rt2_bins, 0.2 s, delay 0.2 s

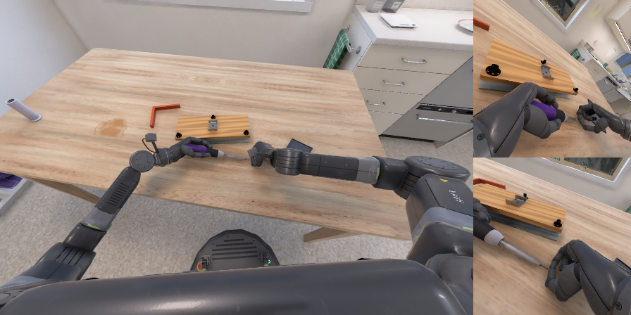R 444 -90 -3, 5 37 -93, 100 -9 2, 0, tips 18 38 106, 19 50 108, 6 44 71, -10 40 63, -21 40 57. L 460 82 55, -14 -95 -29, -98 9 19, 22, tips 15 -27 124, 24 -61 125, 6 -65 125, -11 -43 56, -22 -41 51. Base. Head -3 53. Camera 107 -4 558, 53 -4 -85, -6 -100 1

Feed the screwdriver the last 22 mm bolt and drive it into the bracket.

0 128 128 128 128 128 128 255 128 128 128 128 128 128 128 128 128 128 128 128 128 128 128 128 128 128 128 128 128 237 128 128 128 128 128 128 128 128 128 128 128 128 128 128 128 128 128 128 128 128
